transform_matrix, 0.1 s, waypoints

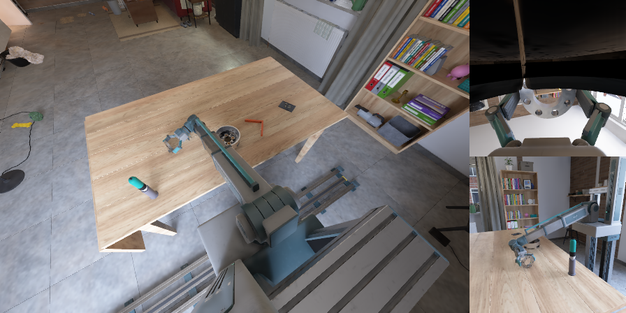R 697 216 43, -27 93 -26, -96 -28 0, 96. Base. Camera 14 136 844, 45 -26 -85, -50 -87 0
matrix: 0.072 -0.959 -0.273 0.697 -0.251 -0.282 0.926 0.216 -0.965 0.002 -0.261 0.043; gripper: 0.096
base: 0.000 0.000 0.000

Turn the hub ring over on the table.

matrix: 0.100 -0.959 -0.263 0.700 -0.353 -0.282 0.892 0.210 -0.930 0.003 -0.367 0.046
